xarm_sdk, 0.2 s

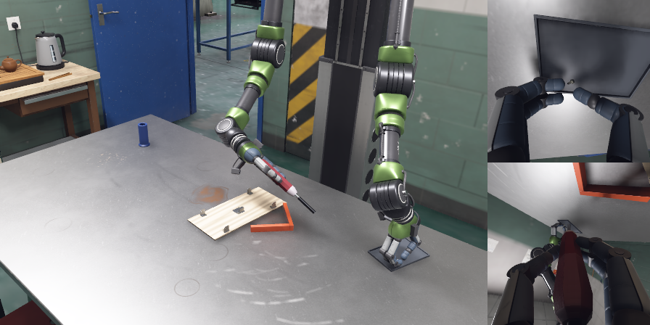R 432 83 158, -16 85 -51, -76 -44 -48, 19, tips 0 -18 144, 12 18 146, -12 17 146. L 360 465 13, 3 9 -100, -94 34 0, 11, tips 0 15 129, 12 -14 131, -12 -14 131. Base. Camera 1408 800 836, -67 -59 -46, -67 75 2
right.set_servo_cartesian([431.6, 83.2, 157.6, -136.5, 45.7, -26.0])
right.set_gripper_position(127)
right.move_thumb(0.0, -18.0, 144.3)
right.move_index(11.5, 18.4, 145.8)
right.move_middle(-11.5, 17.5, 145.5)
left.set_servo_cartesian([360.1, 464.5, 12.7, 179.7, 5.4, -109.7])
left.set_gripper_position(77)
left.move_thumb(0.0, 14.8, 129.4)
left.move_index(11.5, -13.7, 131.1)
left.move_middle(-11.5, -13.7, 131.0)
base.move(0.0, 0.0, 0.0)

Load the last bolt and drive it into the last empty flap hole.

right.set_servo_cartesian([412.9, 103.4, 154.7, -134.5, 52.5, -27.0])
right.set_gripper_position(26)
right.move_thumb(0.0, 0.3, 137.0)
right.move_index(11.5, 0.7, 139.1)
right.move_middle(-11.5, 2.3, 140.0)
left.set_servo_cartesian([360.2, 464.5, 12.7, 179.7, 5.4, -109.7])
left.set_gripper_position(76)
left.move_thumb(0.0, 14.7, 129.4)
left.move_index(11.5, -13.8, 131.0)
left.move_middle(-11.5, -13.8, 130.9)
base.move(-0.1, -0.2, 0.0)
